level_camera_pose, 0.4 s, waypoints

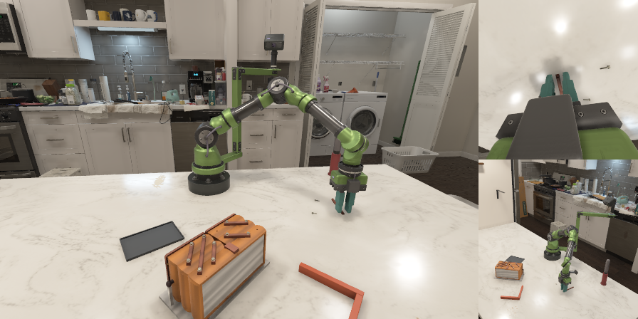R 339 395 658, 0 100 0, -100 0 2, 20. Camera 417, 0 33 94, 100 0 0
R585599415500600500400500502020

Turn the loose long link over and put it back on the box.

R585601415500600500400500502020
